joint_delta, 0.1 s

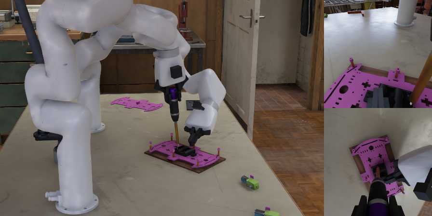R joints 59 -10 -13 129 -4 52 -65, 378 -10 236, 12 11 -99, 91 39 15, 31. L joints 38 40 -24 107 74 86 -148, 454 0 66, -46 -76 -46, -86 52 0, 0. Camera 208 -1636 709, 8 95 -30, 100 -8 0

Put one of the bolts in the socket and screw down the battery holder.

R499505499503501492498487 L503507495496504503497500
